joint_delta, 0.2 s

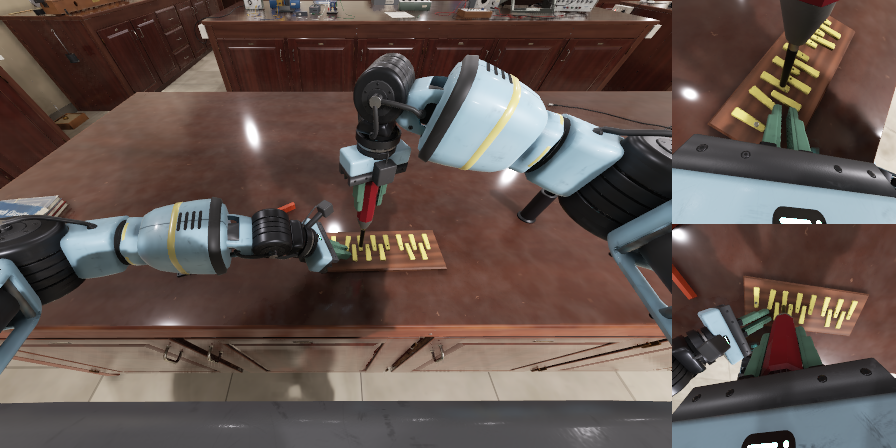R joints 118 19 -80 87 -92 100 45, 539 -66 181, 0 0 -100, 38 -93 0, 33. L joints 103 31 -98 104 -119 34 15, 512 -20 33, 27 -65 -71, -93 -38 0, 9. Torso joints 372. Base. Head 0 50. Camera 203 0 509, 64 0 -77, 0 -100 0

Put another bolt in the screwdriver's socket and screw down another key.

R481499516502482508499467 L499499499498501498498501 T501
